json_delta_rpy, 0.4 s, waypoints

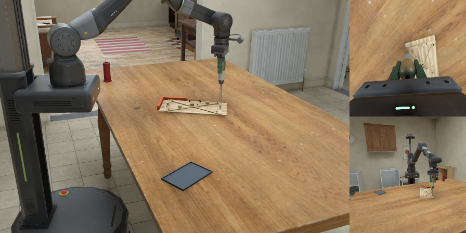R 728 183 937, 3 0 -100, -35 -94 -1, 34. Base. Camera 452 -1508 1420, 3 92 -39, 100 -3 0

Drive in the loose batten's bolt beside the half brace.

{"arm": {"position": {"x": -0.4, "y": -0.3, "z": -3.4}, "rotation": {"roll": -0.1, "pitch": -0.1, "yaw": 0.0}, "grip": 0.01}, "base": {"forward": -0.1, "left": -0.1, "turn_left": 0.0}}
